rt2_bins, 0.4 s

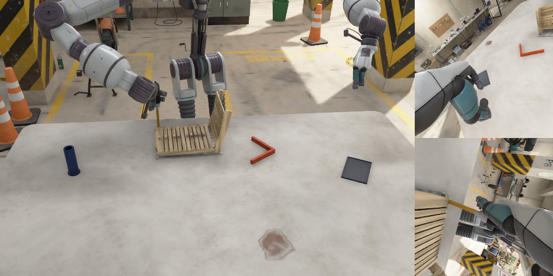R 239 -275 161, -14 89 -44, -96 -23 -17, 0, tips 86 117 97, 31 58 100, 7 49 86. L 604 417 234, 0 0 -100, -71 70 0, 16, tips 24 -33 133, 26 -84 135, 9 -55 93. Base. Camera 1711 -815 966, -75 37 -54, 44 90 0

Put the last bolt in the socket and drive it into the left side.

0 128 128 124 128 128 128 255 128 128 128 128 128 128 128 128 128 128 128 128 128 128 128 221 128 128 128 128 128 128 128 128 128 128 128 128
